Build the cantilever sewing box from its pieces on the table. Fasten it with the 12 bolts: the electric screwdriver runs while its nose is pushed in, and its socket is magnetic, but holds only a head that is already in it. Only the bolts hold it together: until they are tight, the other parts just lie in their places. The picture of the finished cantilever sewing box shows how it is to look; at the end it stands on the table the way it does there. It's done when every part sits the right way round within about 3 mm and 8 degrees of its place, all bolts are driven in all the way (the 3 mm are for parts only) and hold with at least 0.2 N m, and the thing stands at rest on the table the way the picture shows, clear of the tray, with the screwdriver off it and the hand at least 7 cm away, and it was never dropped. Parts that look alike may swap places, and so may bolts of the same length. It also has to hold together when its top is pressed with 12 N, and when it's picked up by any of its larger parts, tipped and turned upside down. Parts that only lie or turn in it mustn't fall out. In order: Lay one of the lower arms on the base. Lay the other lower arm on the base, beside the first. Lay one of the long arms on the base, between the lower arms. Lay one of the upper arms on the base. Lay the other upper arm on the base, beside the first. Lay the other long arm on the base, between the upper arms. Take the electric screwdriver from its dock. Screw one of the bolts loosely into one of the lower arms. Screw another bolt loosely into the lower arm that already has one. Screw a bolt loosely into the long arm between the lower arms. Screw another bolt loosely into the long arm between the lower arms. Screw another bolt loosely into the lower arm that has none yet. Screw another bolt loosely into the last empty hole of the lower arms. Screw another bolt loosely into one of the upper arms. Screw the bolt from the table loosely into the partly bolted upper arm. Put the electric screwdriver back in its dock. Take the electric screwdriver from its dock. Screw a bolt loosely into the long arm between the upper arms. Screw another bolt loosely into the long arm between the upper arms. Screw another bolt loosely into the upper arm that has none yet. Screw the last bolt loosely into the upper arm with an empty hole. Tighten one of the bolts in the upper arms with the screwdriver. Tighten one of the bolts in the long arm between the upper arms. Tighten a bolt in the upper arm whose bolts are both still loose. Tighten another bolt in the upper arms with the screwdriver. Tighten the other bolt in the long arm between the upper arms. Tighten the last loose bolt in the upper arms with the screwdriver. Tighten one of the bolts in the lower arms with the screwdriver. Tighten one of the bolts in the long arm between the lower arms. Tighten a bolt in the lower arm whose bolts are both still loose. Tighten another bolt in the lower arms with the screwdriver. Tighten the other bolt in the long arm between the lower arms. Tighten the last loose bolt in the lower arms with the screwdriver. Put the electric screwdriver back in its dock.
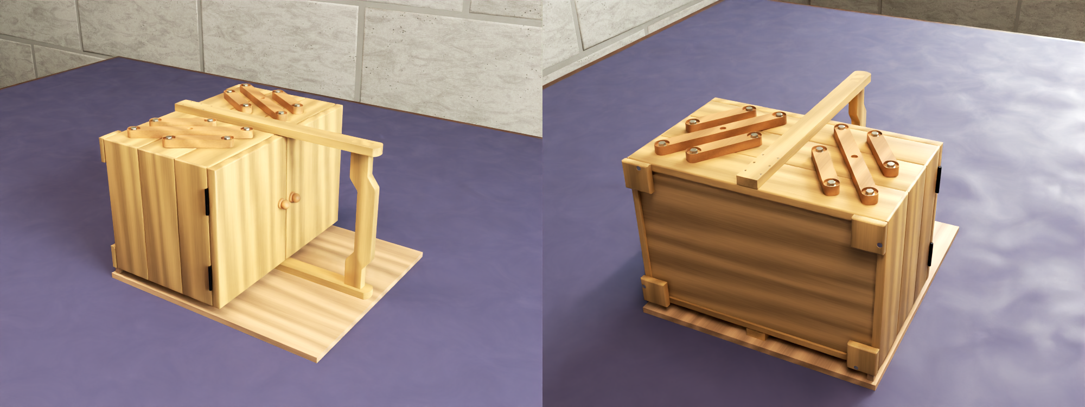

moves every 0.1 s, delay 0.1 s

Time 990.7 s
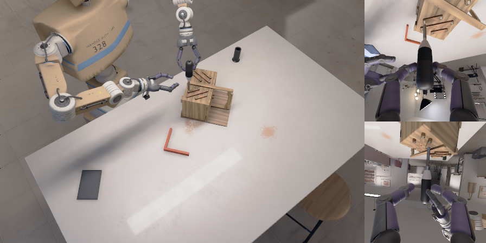C557 R492765478585527545453499588029t500472644i500518643e388735414 L508759489510577437598501518028t500522645i500477646e499707587

R506498507504501496500 L498498501
hold
hold
hold
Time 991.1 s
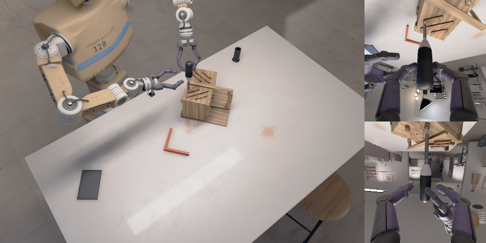C557 R495765480587521545454497589050t500466646i500533646e390738415 L508759489510577437598501518028t500522645i500477646e499707587

L499498501
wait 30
R500499501
R503500502 L499498500500499500500
R507500505
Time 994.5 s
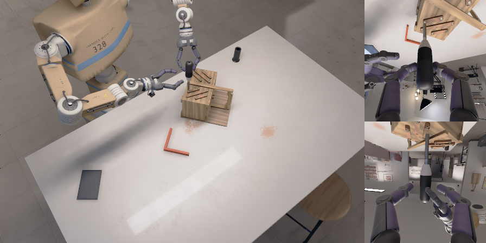C557 R495765480587521545454497589050t500466646i500533646e390738415 L508759489510577437598501518028t500522645i500477646e499707587

R512501509
R515502511 L499497501
R516503511
R516503510 L499498501
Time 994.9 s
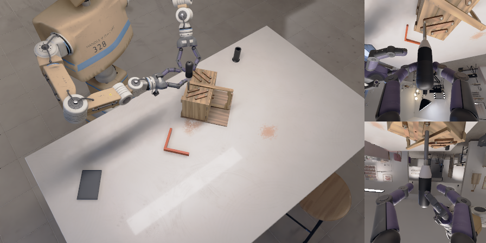C557 R501766483586521546454497589050t500466646i500533646e397740419 L508759488511577437598501519028t500522645i500477646e499707586

R513503508500500500500 L499500501
R509504507 L499501501
R506503505 L498500500
R503502503 L498500500
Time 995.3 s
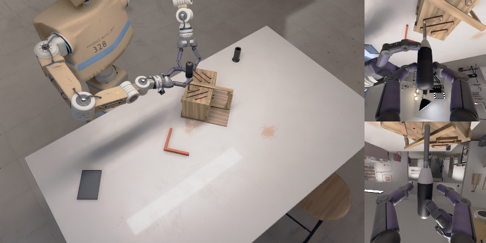C557 R507768486586521546454497589050t500466646i500533646e401741422 L509760488511577437598501519028t500522645i500477646e499707586

L498500501
R499500501
R498500501 L499499501
L499499501
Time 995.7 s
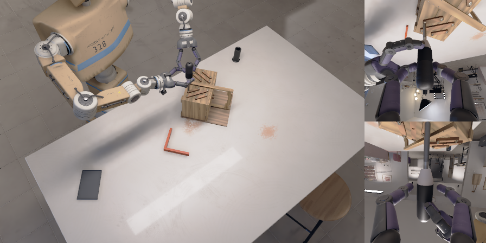C557 R508769487586521546454497589050t500466646i500533646e402742424 L508761488511577437598501519028t500522645i500477646e499708586

hold
R499499500
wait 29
R498500500500500499500 L499499501
R498501500501500498500 L499501502
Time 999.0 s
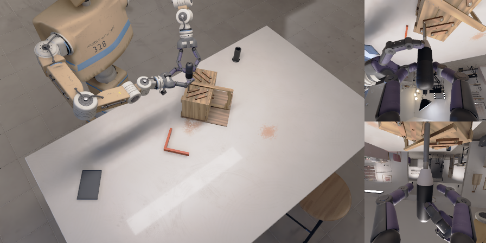C557 R508770487586521546454497589050t500466646i500533646e401743423 L509761488511577437598501519028t500522645i500477646e499708586

R499501500 L499501502
R499501500 L498500501
L498500500
R499501500 L498500500
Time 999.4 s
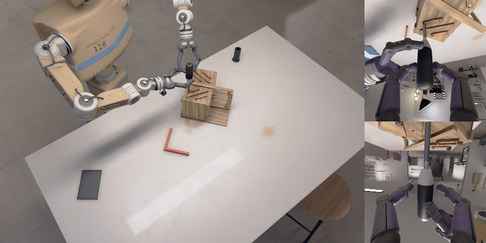C557 R508771487587519546454497589050t500466646i500533646e401744424 L509762489511577437598501519028t500522645i500477646e499709587

R499501500 L498501501
R499501500 L499502501
R499501500 L499503501
R499502501 L499504501
